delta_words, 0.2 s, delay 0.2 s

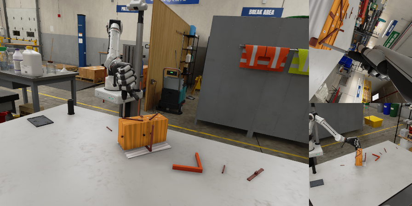R -150 193 765, -21 30 -93, 97 -6 -24, 0, tips 90 137 112, 31 55 103, 8 51 80, -17 53 71, -42 61 68. Base. Camera 503, 3 30 95, 100 -10 0

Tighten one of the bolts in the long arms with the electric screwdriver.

R away 1 tipaway 0t500499501i500502495m500503499r500502498l500500500
